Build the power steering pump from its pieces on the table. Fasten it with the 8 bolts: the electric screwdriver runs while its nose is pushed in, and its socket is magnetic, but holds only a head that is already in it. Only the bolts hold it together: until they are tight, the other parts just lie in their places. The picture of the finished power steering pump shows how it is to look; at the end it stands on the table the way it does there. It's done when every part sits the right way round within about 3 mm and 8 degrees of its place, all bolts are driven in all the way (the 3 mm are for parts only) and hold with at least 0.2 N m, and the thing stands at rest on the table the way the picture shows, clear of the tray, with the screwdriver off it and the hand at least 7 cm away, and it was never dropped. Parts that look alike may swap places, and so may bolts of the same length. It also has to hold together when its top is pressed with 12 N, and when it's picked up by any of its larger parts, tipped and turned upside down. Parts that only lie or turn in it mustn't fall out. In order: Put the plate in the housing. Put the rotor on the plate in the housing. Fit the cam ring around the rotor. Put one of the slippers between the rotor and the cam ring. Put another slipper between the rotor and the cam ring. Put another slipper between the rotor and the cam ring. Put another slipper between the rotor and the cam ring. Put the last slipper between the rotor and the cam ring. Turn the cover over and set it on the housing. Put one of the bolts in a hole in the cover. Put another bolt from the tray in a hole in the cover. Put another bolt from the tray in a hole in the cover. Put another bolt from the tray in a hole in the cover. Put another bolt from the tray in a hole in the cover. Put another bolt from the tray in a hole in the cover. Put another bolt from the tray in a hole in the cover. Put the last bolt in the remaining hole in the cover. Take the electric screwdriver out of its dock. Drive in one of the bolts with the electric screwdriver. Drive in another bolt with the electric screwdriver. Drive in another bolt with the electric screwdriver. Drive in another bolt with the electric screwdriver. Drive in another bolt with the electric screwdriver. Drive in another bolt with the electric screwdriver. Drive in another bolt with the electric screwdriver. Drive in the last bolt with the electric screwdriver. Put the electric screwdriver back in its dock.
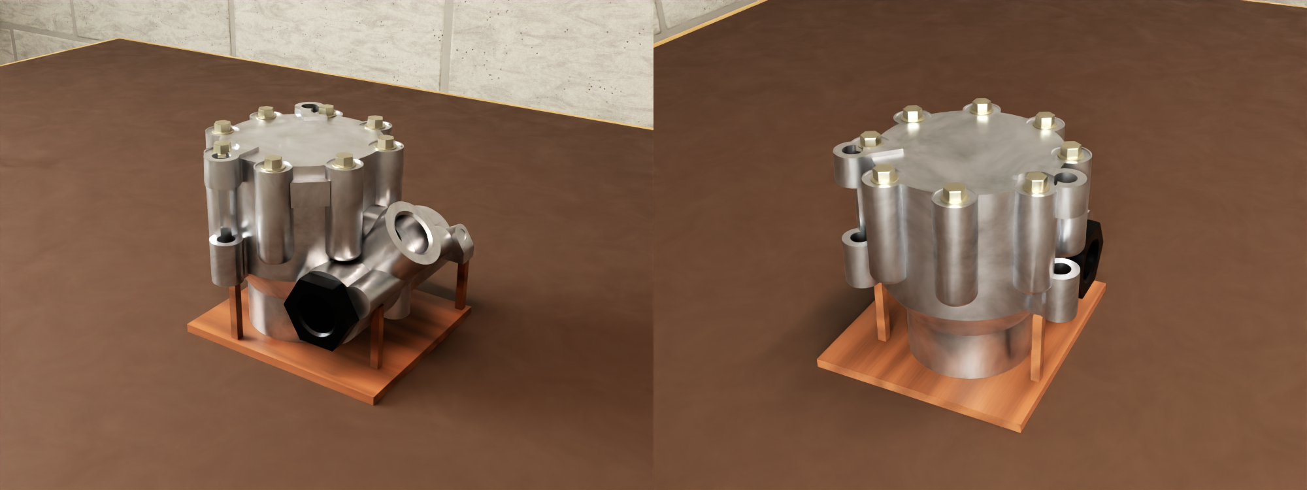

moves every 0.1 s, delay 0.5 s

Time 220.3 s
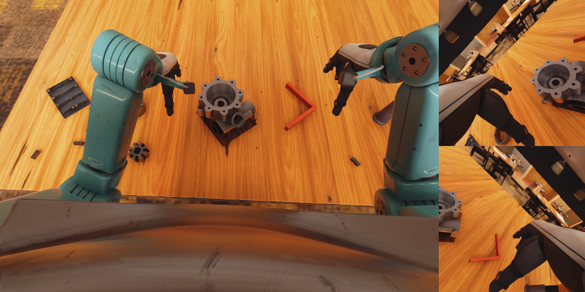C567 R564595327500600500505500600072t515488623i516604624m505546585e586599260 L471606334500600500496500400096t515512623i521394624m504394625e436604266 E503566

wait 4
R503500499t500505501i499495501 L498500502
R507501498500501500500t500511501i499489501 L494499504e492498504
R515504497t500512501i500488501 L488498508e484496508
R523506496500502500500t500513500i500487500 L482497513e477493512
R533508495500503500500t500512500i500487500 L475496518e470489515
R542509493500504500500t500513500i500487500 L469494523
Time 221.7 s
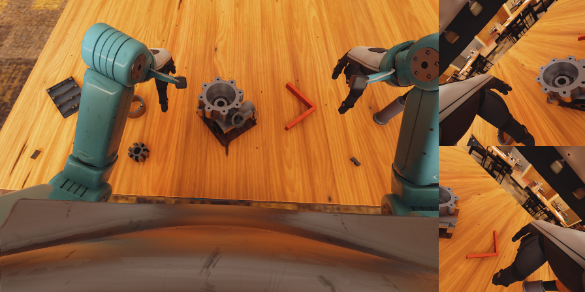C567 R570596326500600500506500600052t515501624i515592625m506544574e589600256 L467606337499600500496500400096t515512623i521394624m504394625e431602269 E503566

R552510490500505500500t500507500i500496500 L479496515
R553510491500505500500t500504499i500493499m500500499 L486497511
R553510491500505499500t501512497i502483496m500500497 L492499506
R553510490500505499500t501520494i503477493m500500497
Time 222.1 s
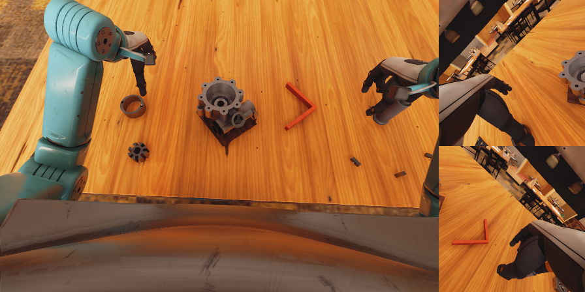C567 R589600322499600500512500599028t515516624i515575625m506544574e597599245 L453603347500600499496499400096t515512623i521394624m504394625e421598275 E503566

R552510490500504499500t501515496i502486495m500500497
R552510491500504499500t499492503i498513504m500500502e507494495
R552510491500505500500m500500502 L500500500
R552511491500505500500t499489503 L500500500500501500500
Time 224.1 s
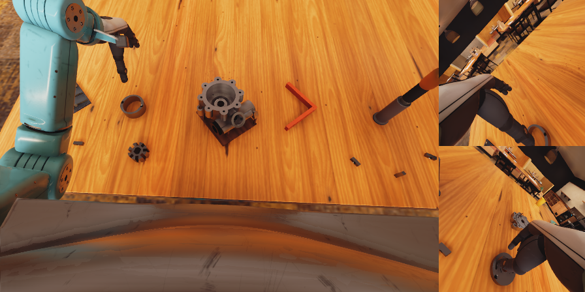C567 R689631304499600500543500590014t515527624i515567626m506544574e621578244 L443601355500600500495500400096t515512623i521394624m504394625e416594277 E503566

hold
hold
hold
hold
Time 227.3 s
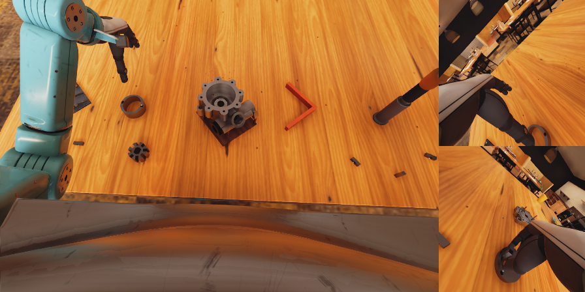C567 R690639304500600500544500590014t515527624i515567626m506544574e621577247 L443601355500600500495500400096t515512623i521394624m504394625e416594278 E503566

Rt500505500i500499499
Rt500505500
Rt500505500
Rt501506497i502489497m500500499
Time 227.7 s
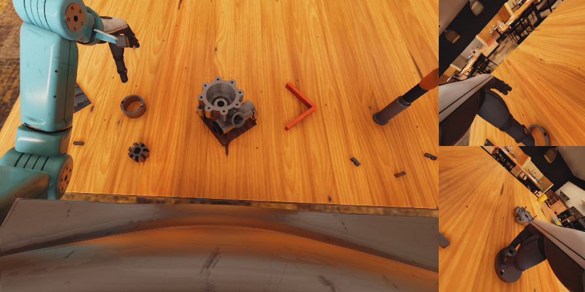C567 R690639304500600500544500590003t515534624i516560626m506544574e621577247 L443601355500600500495500400096t515512623i521394624m504394625e416594278 E503566

Rt501514494i503479493m500500497
Rt502522489i505472488
R500500500t503523490m500500497
Ri505476489m500500497
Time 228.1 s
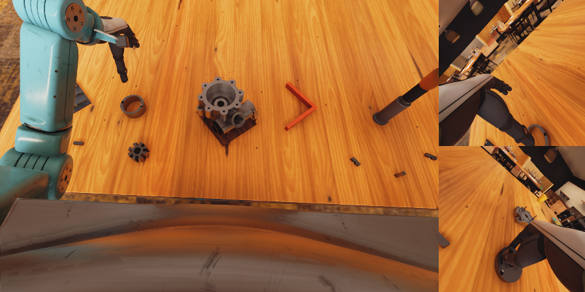C567 R690639303500600500544500590000t515538625i516559626m506544574e621577247 L443601355500600500495500400096t515512623i521394624m504394625e416594277 E503566

Rm500500497
Rm500500497
R500499500m500500497
R501496499m500500497
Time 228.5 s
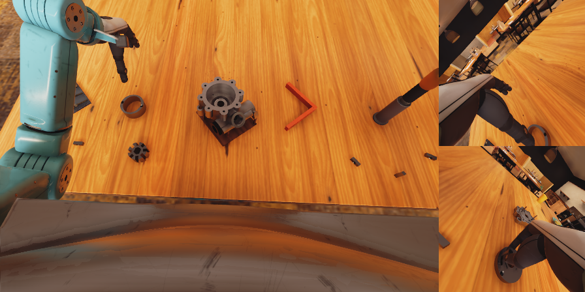C567 R690639303500600500544500590000t515538624i516556625m506544571e620577247 L443601355500600500495500400096t515512623i521394624m504394625e416594277 E503566

R501492499m500500497
R502487499m500500497
R503483499
R504481499m500501498
R504481498t503524489
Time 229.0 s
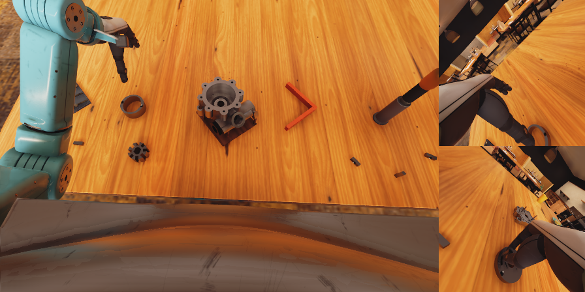C567 R690639304500600500544500590000t515538624i516556625m507544567e621577247 L443601355500600500495500400096t515512623i521394624m504394625e416594277 E503566

R503482498
R503484498
R503487499
R502492499
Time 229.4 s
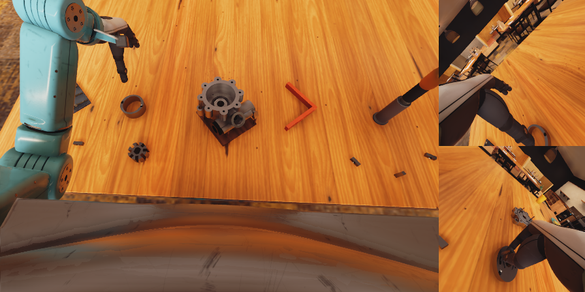C567 R691635303500600500544500590000t515538624i516555625m507544564e621577246 L443601355500600500495500400096t515512623i521394624m504394625e416594277 E503566

hold
Rt504523490
hold
hold
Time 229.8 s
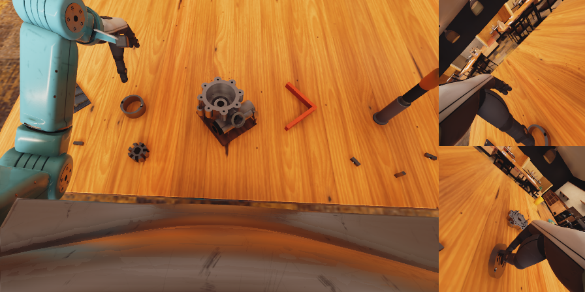C567 R692628302500600500544500590000t515538624i516556625m507545563e622575244 L443601355500600500495500400096t515512623i521394624m504394625e416594277 E503566

hold
hold
hold
hold
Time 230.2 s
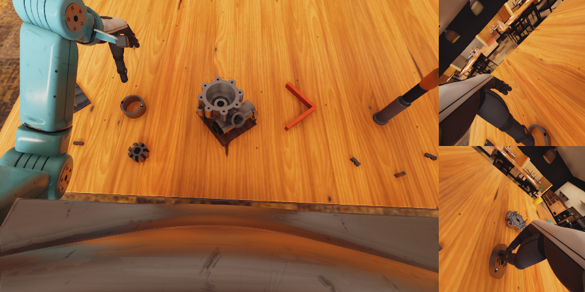C567 R693627302500600500544500590000t515538624i516556625m507545563e623575244 L443601355500600500495500400096t515512623i521394624m504394625e416594277 E503566

hold
hold
hold
hold
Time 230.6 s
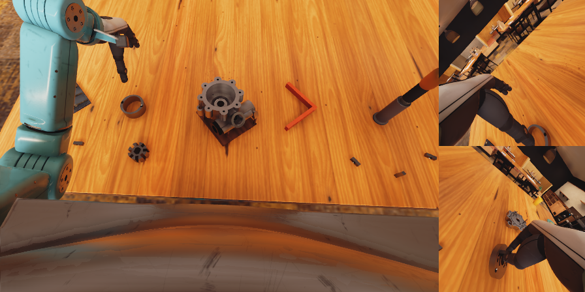C567 R693627302500600500544500590000t515538624i516556625m507545563e623575244 L443601355500600500495500400096t515512623i521394624m504394625e416594277 E503566

hold
hold
hold
hold
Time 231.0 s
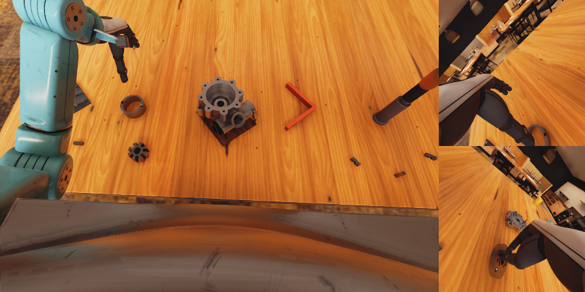C567 R693627302500600500544500590000t515538624i516556625m507545563e623575244 L443601355500600500495500400096t515512623i521394624m504394625e416594277 E503566

hold
hold
hold
hold
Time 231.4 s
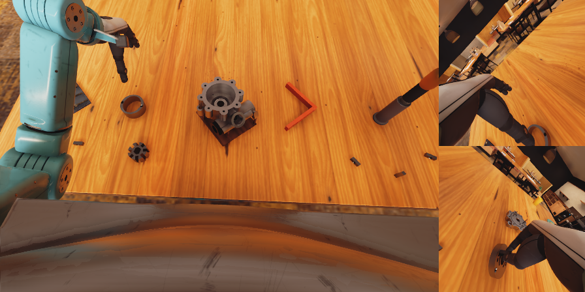C567 R693627302500600500544500590000t515538624i516556625m507545563e623575244 L443601355500600500495500400096t515512623i521394624m504394625e416594277 E503566

hold
R496497501
R492495502
R484493503500499500500
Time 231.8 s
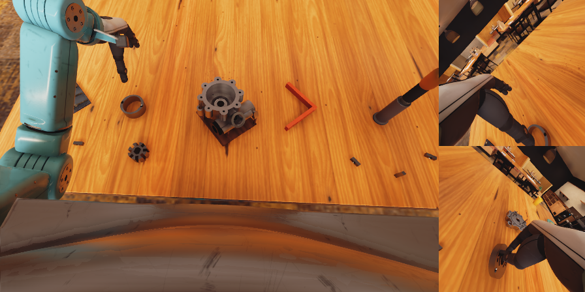C567 R693627302500600500544500590000t515538624i516556625m507545563e623575244 L443601355500600500495500400096t515512623i521394624m504394625e416594277 E503566

R476490505500497500500t504524490
R466488507500496500500
R458485508500496500500
R452483509500496500500e482522486
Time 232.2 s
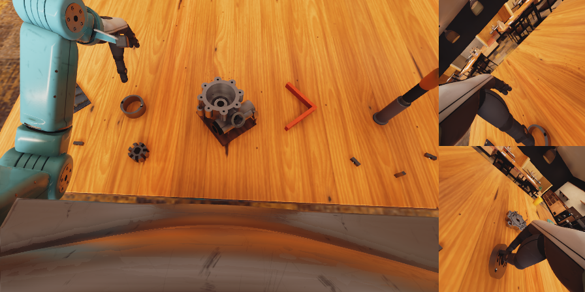C567 R692627302500600500544500590000t515538624i516556625m507545563e622575243 L443601355500600500495500400096t515512623i521394624m504394625e416594277 E503566

R449482511501495500500
R449484511501495501500
R449485510500495501500
R448485511500494501500
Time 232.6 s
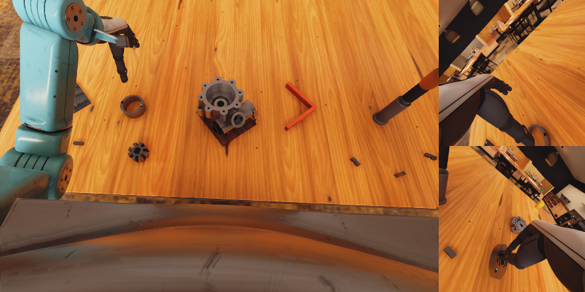C567 R682623304500600500540500591000t515538624i516556625m507545563e619581238 L443601355500600500495500400096t515512623i521394624m504394625e416594277 E503566

R448485512500494500500
R448486512500495500500
R448486511500495501500
R448486511501495501500
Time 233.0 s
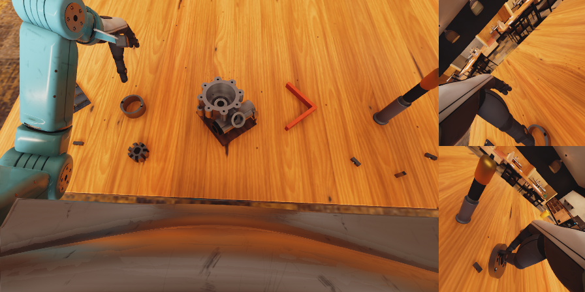C567 R662617308501600501535499594000t515538624i516556625m507545563e611589232 L443601355500600500495500400096t515512623i521394624m504394625e416594277 E503566

R447487511501495501500
R448488511500495501500
R449488511500494500500e489506514
R448489511500494500500
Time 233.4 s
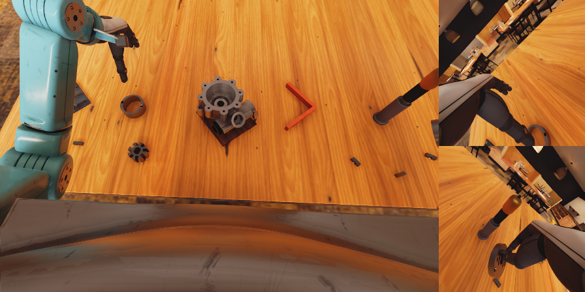C567 R640611313501600501528499596000t515538624i516556625m507545563e607594231 L443601355499600500495500400096t515512623i521394624m504394625e416594278 E503566

R447488511501495501500
R447489511500495501500
R448490511500495500500
R449491511500495500500
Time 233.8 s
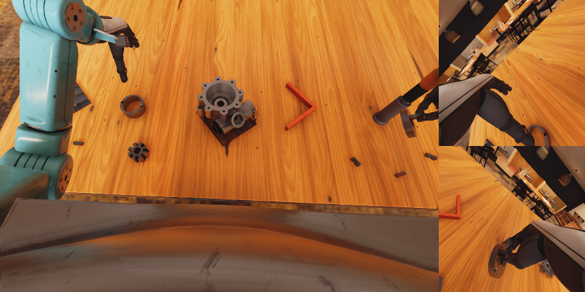C567 R618606318501600501521498598000t515538624i516556625m507545563e603596233 L443601355499600500495500400096t515512623i521394624m504394625e416594278 E503566

R448491511501495501500
R447491511501495501500
R448491511500495500500
R448492510500495500500
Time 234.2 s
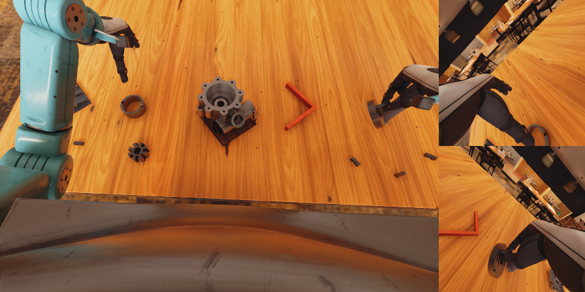C567 R596602322501600502513498599000t515538624i516556625m507545563e598599241 L443601355499600500495500400096t515512623i521394624m504394625e416594277 E503566

R448494510500495500500
R447494510501495501500
R447494511501494501500
R447495511500494500500e476494525
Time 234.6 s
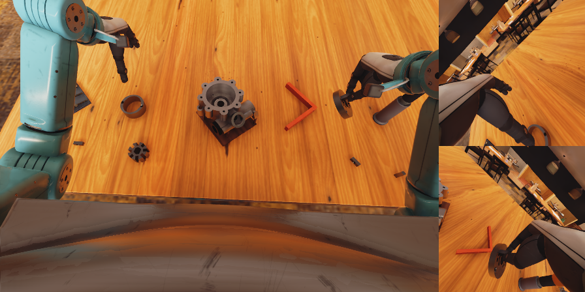C567 R574599327500600503506497600000t515538624i516556625m507545563e591600252 L443601355499600500495500400096t515512623i521394624m504394625e416594277 E503566

R447495510500495500500e487488528
R447495510501495501500e495482531
R447496511501495501500e496479532
R449499511500495501500e493477531
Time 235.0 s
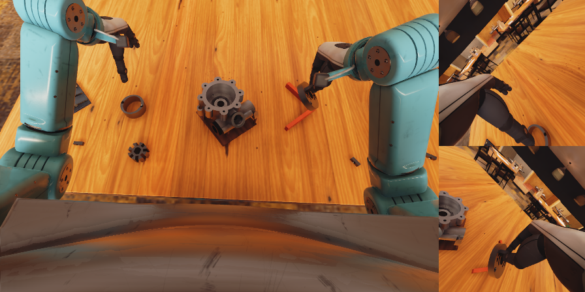C567 R552597332501600503499497600000t515538624i516556625m507545563e581600263 L443601355499600500495500400096t515512623i521394624m504394625e416594277 E503566

R451501511500495501500e492476529
R458503509500496501500e493477525
R465505507501497501500e494480520
R475507505501497501500e496486513
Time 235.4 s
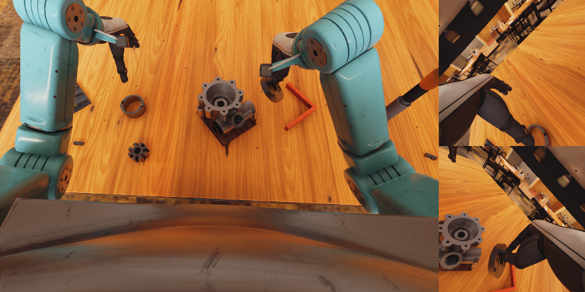C567 R530595336501600503492497600000t515539624i516555625m507545563e574595275 L443601355499600500495500400096t515512623i521394624m504394625e416594277 E503566

R484508504e498492507
R492506502
R498503501
R500501500
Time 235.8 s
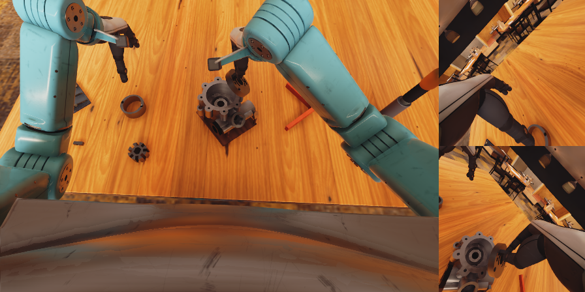C567 R510596341501600504485497599000t515539624i516555625m507545563e571585287 L443601355499600500495500400096t515512623i521394624m504394625e416594277 E503566

hold
hold
hold
hold
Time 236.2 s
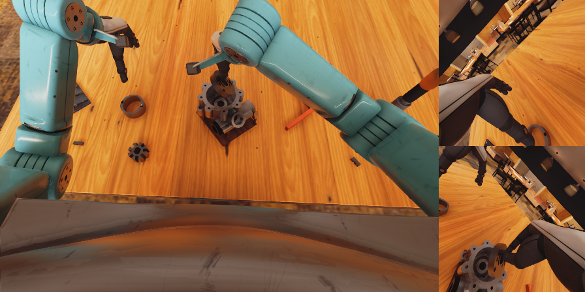C567 R502599343500600504483496598000t515539624i516555625m507545563e569581291 L443601355500600500495500400096t515512623i521394624m504394625e416594277 E503566

hold
hold
Ri504477489
hold
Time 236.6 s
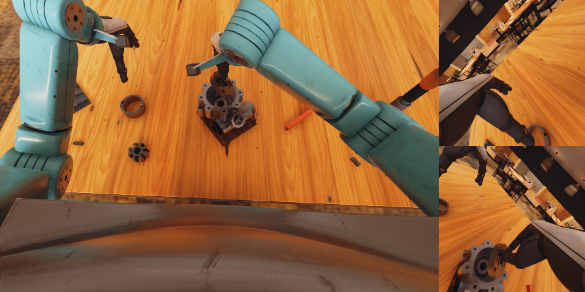C567 R502600343500600504483496598000t515539624i516555625m507545563e569581290 L443601355500600500495500400096t515512623i521394624m504394625e416594277 E503566

hold
hold
hold
hold
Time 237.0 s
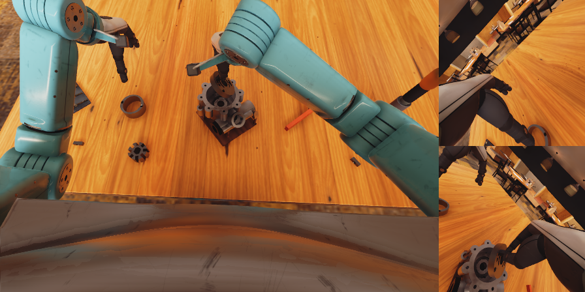C567 R502600343500600504483496598000t515539624i516555625m507545563e569581290 L443601355500600500495500400096t515512623i521394624m504394625e416594277 E503566

hold
hold
Rt505523489
hold
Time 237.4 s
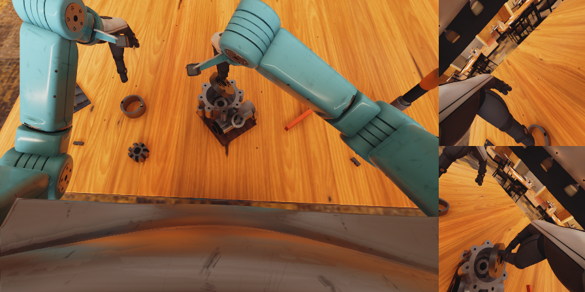C567 R502600343500600504483496598000t515539624i518556626m507545563e569581290 L443601355500600500495500400096t515512623i521394624m504394625e416594277 E503566

hold
hold
Rt505523490
Rt506523490
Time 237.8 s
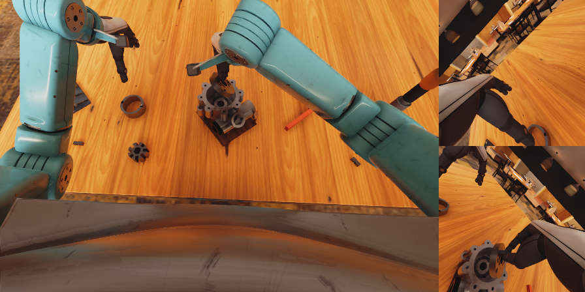C567 R502600343500600504483496598000t515539624i518556626m507545563e569581290 L443601355500600500495500400096t515512623i521394624m504394625e416594277 E503566

hold
hold
hold
hold
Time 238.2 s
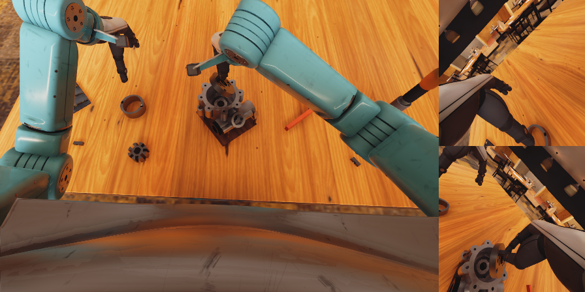C567 R502600343500600504483496598000t515539623i518556626m507545563e569581290 L443601355500600500495500400096t515512623i521394624m504394625e416594277 E503566

hold
hold
hold
hold
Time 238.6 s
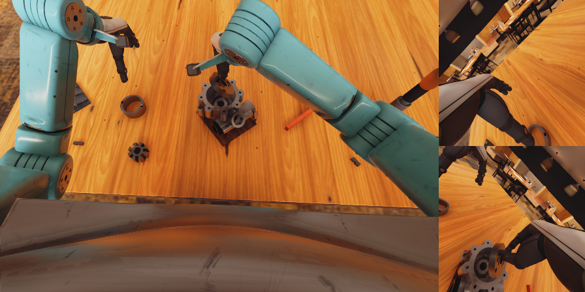C567 R502600343500600504483496598000t516539624i518556626m507545563e569581290 L443601355500600500495500400096t515512623i521394624m504394625e416594277 E503566

hold
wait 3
R500501499t505523490
R501504499500499500500
R501510499
